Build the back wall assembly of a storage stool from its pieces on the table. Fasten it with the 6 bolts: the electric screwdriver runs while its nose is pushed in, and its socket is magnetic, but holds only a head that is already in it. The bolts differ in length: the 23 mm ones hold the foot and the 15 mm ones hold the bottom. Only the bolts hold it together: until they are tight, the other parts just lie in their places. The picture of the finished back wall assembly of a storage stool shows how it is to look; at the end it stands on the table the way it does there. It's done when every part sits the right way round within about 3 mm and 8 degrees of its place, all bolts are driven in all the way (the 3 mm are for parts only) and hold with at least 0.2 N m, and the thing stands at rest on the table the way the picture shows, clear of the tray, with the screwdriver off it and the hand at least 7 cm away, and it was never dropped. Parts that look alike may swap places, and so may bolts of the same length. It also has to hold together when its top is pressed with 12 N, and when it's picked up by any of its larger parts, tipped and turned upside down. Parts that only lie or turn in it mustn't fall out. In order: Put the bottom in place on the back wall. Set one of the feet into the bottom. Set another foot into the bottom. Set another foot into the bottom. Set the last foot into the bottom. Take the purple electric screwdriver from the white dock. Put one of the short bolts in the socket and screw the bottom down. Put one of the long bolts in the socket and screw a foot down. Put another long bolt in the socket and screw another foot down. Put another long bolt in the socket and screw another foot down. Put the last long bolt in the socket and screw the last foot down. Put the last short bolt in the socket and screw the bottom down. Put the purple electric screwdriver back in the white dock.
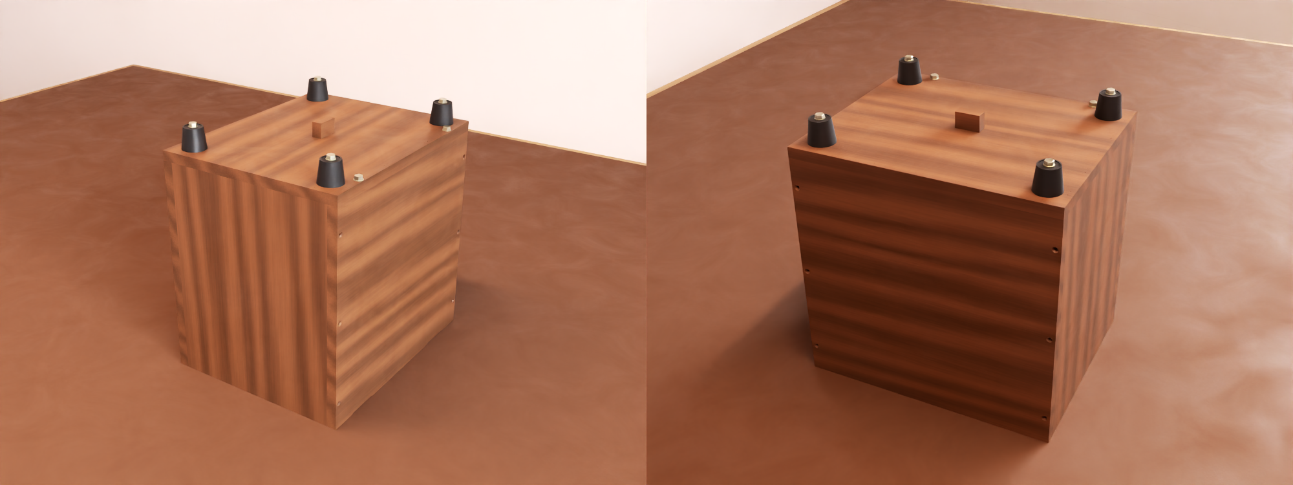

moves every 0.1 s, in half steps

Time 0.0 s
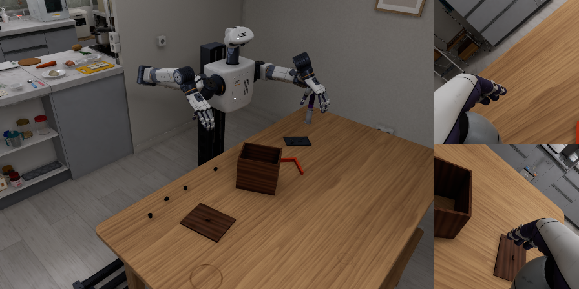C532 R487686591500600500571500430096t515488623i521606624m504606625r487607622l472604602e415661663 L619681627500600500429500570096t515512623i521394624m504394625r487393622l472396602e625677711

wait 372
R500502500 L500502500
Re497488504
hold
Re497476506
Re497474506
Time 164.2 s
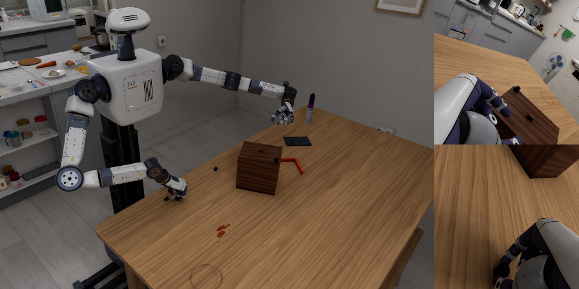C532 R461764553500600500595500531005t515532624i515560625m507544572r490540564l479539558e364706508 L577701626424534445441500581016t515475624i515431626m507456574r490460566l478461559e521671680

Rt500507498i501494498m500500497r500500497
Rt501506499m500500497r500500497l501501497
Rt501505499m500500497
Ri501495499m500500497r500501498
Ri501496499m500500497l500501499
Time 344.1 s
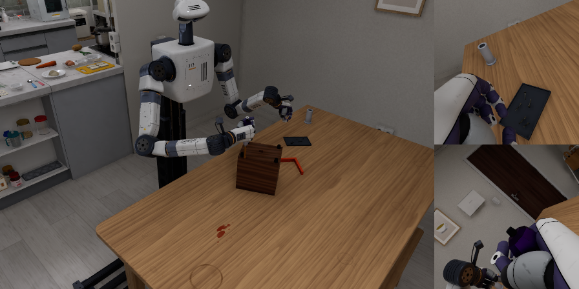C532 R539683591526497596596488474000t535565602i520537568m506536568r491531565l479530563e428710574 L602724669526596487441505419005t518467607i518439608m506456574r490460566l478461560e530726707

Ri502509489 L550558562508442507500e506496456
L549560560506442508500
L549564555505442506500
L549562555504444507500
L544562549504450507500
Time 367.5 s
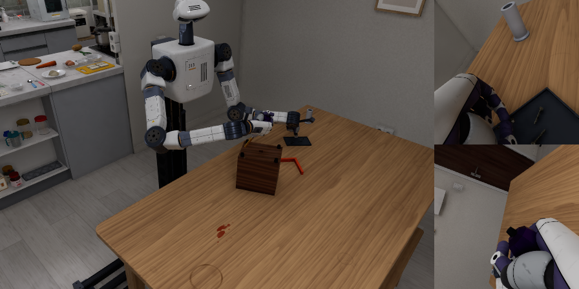C532 R557671583530491595590536475000t535565602i520537568m505536568r491531565l479530563e442691558 L623761693519598510488512401000t518459605i519446607m507455563r490457556l478459551e533723693

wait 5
Ri501509488m500510490
hold
R500492504501500497500 L499500498498502501500
R498486510503504492500 L499500494497504504500
R499472519503508485500 L500500487494508505500
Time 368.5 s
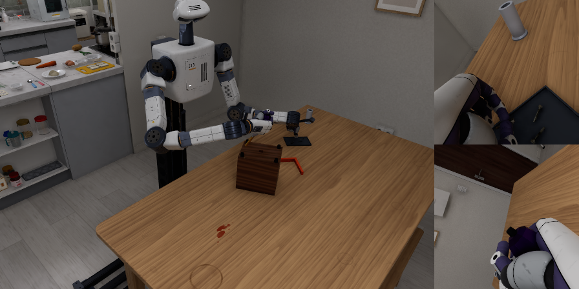C532 R557669584531488594591533475000t535565602i520537568m506536568r491531565l479530563e442692559 L623761692517598509486511402000t518459605i519446607m507455563r490457556l478459551e533723693

R497462529506514477500r498512487 L502500478490512507500
R497450542507518467500 L502500470485518510500
R499446555508524460500t498504497 L498500462481522512500
R500448565508526455500 L498500454478528514500
R500456572506528456500 L496498445476532515500
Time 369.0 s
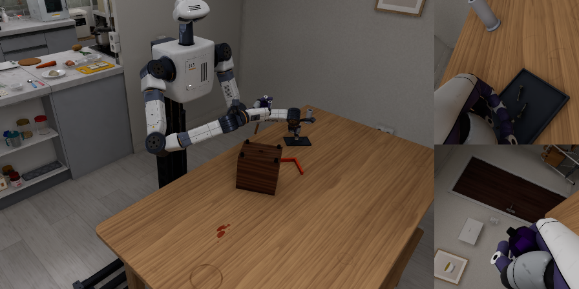C532 R558657596541471587591506459000t535565601i520537568m506536568r491531565l479530563e440702567 L623761682508599492468495405000t518459605i519446607m507455563r490457556l478459551e533723691

R500466577505528457500 L494494437474536516500
R498474578503528458500 L492492437473536517500
R498484569502526465500 L489492436473536517500
R498490557501522472500 L485490436473536517500e510498506
R500492538501514479500 L480490436473538514500e517500527
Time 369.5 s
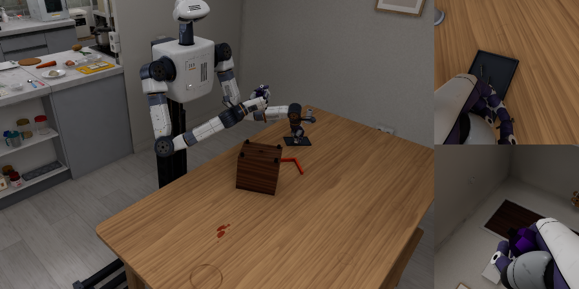C532 R558651612547456576578481441000t535565601i520537568m506536568r491531565l479530563e445718590 L619759665488595470444469424000t518459605i519446607m507455563r490457556l478459551e534722689

R500496525500510487500t499504498 L479490439473538514500e521502541
R500498513r499512487 L476490440471538513500e522500543
L473488440471538513500e524498542
R498498501500500500500 L469488440471538513500e522498543
L465488442471538513500e522496543
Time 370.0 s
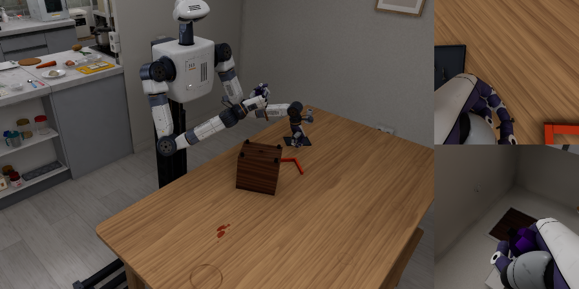C532 R557651614548453574575478438000t535565602i520537568m506536568r491531565l479530563e447722599 L612756649466583456428447455000t518459605i519446607m507455563r490457556l478459551e539722699

L461488443470536511500e522496543
L461486446469536510500e514496531
R500500500 L458482450467536510500
L457476448467536510500
L456474451467534510500
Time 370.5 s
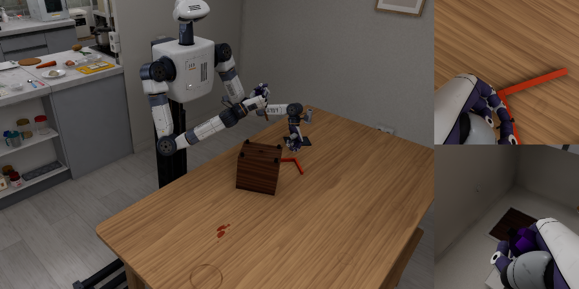C532 R557651614548453575575478438000t535565602i520537568m506536568r491531565l479530563e447722600 L601751636444567450425434495000t518459605i519446607m507455563r490457556l478459551e541721704

Rm500509489 L456474455466532509500e499500503
Rl500509481 L457470461466530509500e506498515
L456466464466530509500
Ri501509489 L456460467463530508500
L454458468462530509500
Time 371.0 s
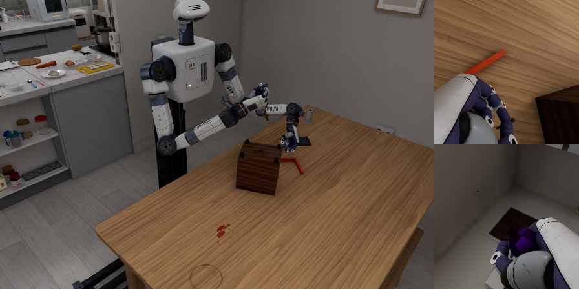C532 R558651614548453575575478438000t535565602i520537568m506536568r491531565l479530563e447722600 L589742626427547451434434534000t518459605i519446607m507455563r490457556l478459551e541721704

L454456472460528510500e497502506
L455456478460524510500e500502513
L459458486460522510500
L461460486457520509500e490504503
Rl499509482 L464462487455518510500e492504506
